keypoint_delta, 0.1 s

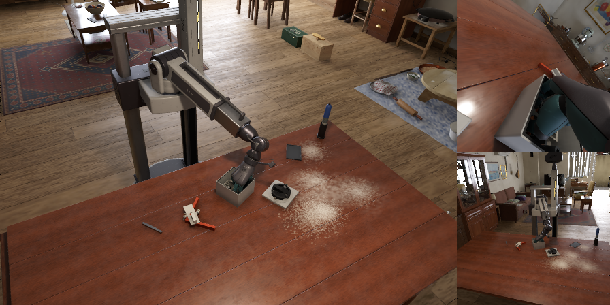R 95 1119 1019, -7 100 5, -62 0 -78, 33, tips 15 25 122, 24 73 123, 7 73 123, -8 29 64, -17 31 57. Base. Camera 1919, 2 66 75, 100 -3 0

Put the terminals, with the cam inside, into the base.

R500500500491499489509499512t501510497i500495499m500496499r500500499l501500501 B500500500
